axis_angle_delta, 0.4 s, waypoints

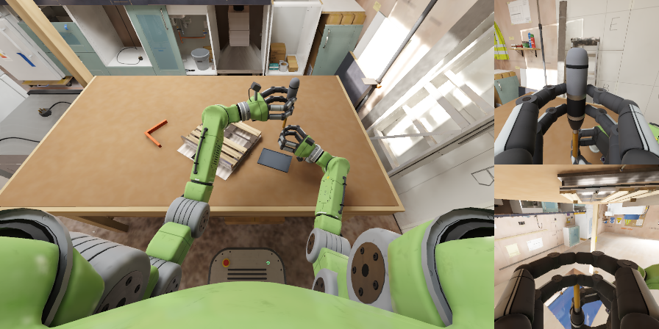R 598 -145 908, 64 77 9, -77 64 -1, 0, tips 18 -6 130, 18 5 130, -18 7 130, -18 -6 131. L 594 -144 1069, 33 -95 2, -95 -33 -1, 23, tips 18 19 146, 18 -20 146, -18 -20 146, -18 19 145. Base. Head 0 58. Camera 103 -1 1445, 53 0 -85, 0 -100 0

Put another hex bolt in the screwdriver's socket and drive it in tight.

right position: 0.0 0.0 0.0; gripper: 0.0; thumb: 0.0 0.4 -0.3; index: 0.0 -0.7 -0.4; middle: 0.0 -0.7 -0.4; ring: 0.0 0.7 -0.4
left position: 0.0 0.0 -1.4; gripper: 0.8; thumb: 0.0 -3.0 -1.6; index: 0.1 4.4 -2.8; middle: 0.1 4.4 -2.8; ring: 0.1 -4.1 -2.5
base: 0.0 0.0 0.0
